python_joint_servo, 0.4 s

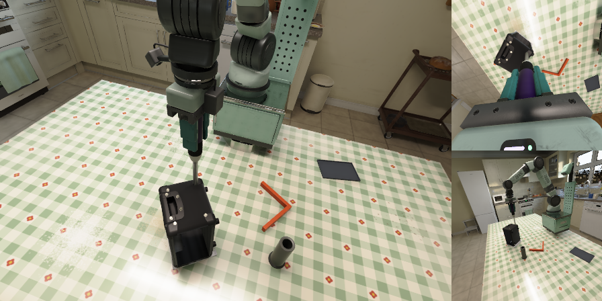R joints 18 21 19 101 -8 60 -78, 457 -49 356, 0 0 -100, -99 13 0, 30. Camera 764 76 651, -70 -14 -70, -28 95 9
arm.servo_j([0.308, 0.362, 0.335, 1.757, -0.131, 1.044, -1.361])
arm.gripper.move(0.030)

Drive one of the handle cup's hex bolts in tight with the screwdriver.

arm.servo_j([0.306, 0.373, 0.332, 1.780, -0.137, 1.012, -1.355])
arm.gripper.move(0.000)
